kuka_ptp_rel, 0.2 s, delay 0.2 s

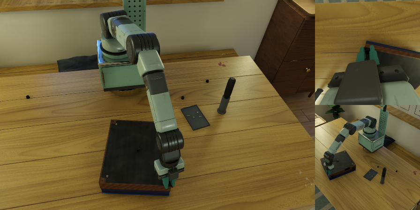R joints -12 69 -5 56 6 45 -3, 668 89 103, 17 3 -99, 17 -99 0, 16. Camera 1063 -76 973, -66 17 -73, 20 98 5

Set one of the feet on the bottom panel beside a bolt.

PTP_REL {A1 -0.04, A2 0.18, A3 -0.02, A4 -0.39, A5 0.00, A6 0.22, A7 0.08}
GRIP(31.0)
